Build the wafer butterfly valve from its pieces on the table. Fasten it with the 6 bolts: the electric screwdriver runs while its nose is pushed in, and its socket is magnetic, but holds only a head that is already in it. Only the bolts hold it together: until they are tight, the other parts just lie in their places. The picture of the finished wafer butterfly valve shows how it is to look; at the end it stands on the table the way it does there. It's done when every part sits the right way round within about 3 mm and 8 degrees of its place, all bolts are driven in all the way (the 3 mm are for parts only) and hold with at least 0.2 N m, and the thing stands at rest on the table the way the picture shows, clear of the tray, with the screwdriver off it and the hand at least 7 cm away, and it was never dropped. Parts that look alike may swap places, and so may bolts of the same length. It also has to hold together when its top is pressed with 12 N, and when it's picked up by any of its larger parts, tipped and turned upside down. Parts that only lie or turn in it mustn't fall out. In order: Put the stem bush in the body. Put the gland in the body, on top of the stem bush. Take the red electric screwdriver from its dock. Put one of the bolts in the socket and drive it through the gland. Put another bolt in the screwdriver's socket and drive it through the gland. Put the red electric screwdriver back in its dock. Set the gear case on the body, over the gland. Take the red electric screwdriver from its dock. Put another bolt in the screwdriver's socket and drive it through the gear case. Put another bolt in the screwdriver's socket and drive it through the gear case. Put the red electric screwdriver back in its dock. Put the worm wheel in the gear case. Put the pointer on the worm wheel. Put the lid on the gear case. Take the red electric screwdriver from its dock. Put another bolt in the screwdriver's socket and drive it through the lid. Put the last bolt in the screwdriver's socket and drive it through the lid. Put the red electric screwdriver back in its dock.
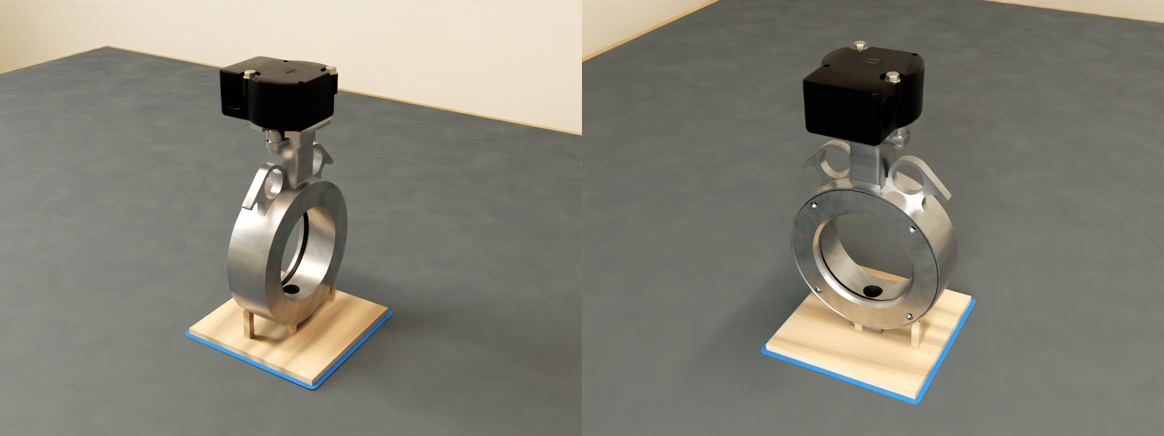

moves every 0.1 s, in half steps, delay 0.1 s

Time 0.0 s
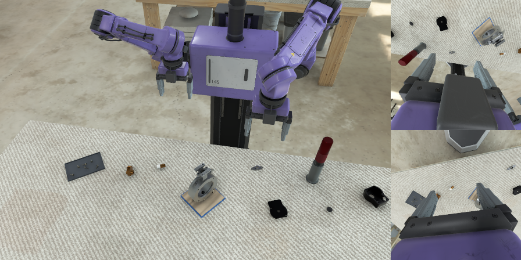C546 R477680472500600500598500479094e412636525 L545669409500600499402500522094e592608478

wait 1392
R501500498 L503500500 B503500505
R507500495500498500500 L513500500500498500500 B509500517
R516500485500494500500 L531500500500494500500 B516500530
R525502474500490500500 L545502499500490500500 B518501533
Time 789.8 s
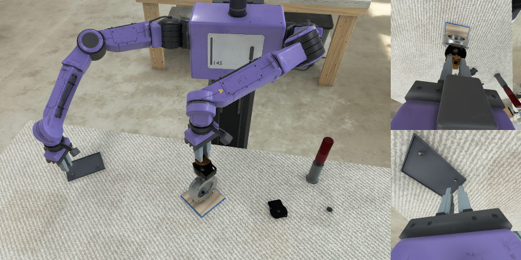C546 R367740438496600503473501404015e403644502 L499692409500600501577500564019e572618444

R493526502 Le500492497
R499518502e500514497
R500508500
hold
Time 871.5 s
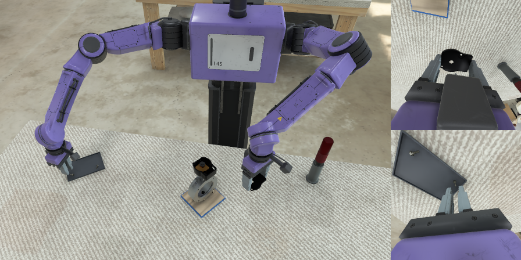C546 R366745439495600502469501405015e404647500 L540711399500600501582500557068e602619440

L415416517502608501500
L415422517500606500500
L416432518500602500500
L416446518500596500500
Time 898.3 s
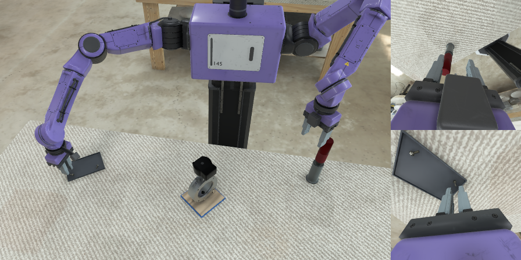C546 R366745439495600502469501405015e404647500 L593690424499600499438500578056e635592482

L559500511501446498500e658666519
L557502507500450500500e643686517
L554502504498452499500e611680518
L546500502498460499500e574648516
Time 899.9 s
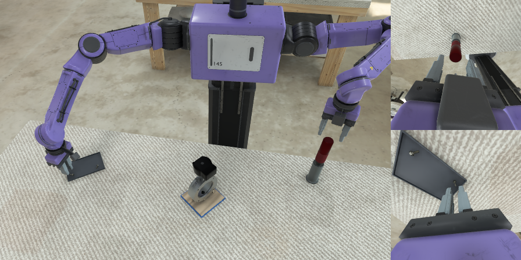C546 R366745438495600502469501405015e404647500 L605690426499600500412499547056e663631487

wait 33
L500506500e503512500
L502512501
L502526501e505532497
L502540501e507538495
L500554500e505542494
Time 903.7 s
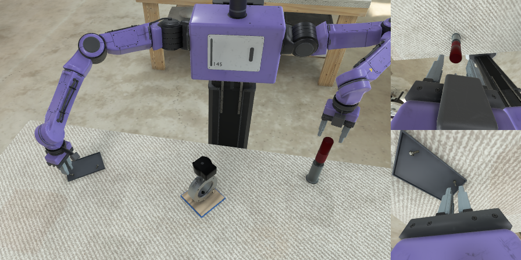C546 R366745439495600502469501405015e404647501 L606693426499600500412499547056e663634487

L501566498
L503574500e504536495
L503576500
L502574501
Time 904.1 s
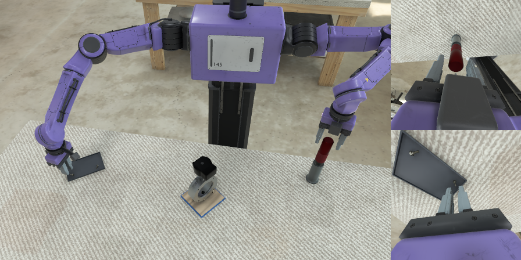C546 R366745439495600502469501405015e404647501 L606702426499600500412499547056e664638486

L502570501
L502556501
L499542502
L499524502
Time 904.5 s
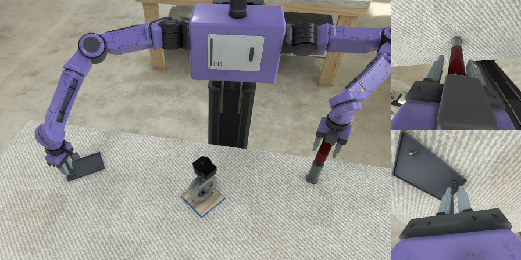C546 R366745438495600502469501405015e404647500 L606712426499600500412500547056e664639485

hold
L500504500
L500502500
hold
L500500500500500500460
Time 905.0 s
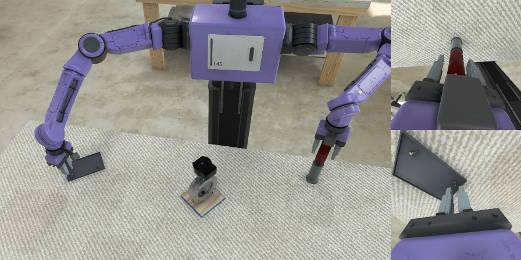C546 R366745438495600502469501405015e404647500 L606714426499600500412499547056e663639484

L500500500500500500460
L500500500500500500460
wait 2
L503500500500500500464
hold
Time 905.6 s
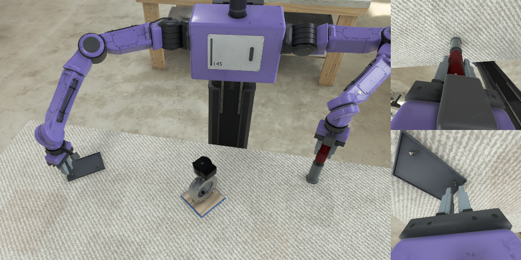C546 R366745439495600502469501405015e404647501 L605714426499600500412499547035e663639484

hold
hold
hold
hold
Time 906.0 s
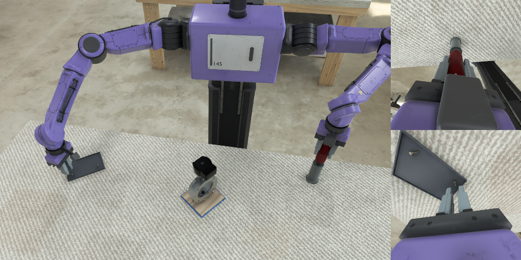C546 R366745439495600502469501405015e404647501 L606714426498600500412498547035e664640484

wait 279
R501500498
R503504500500498497500
R505510497498498496500
R508514497498496493500
R511518496497496492500
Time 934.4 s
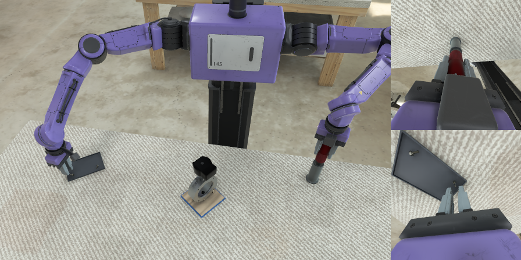C546 R366746438496600502469501405015e404647500 L606714426498600500412498547035e664640484

R511518496497496492500
R508516497
R507512498
hold
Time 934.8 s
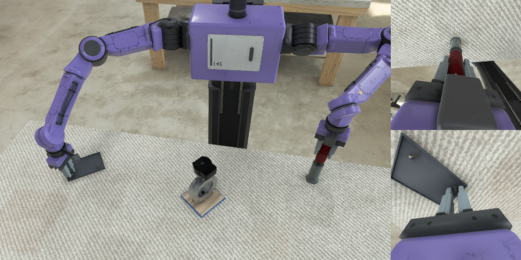C546 R368748438500600501471501404015e404649499 L606714426498600500412498547035e664640484

hold
hold
R500500500
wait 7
R502502501
hold
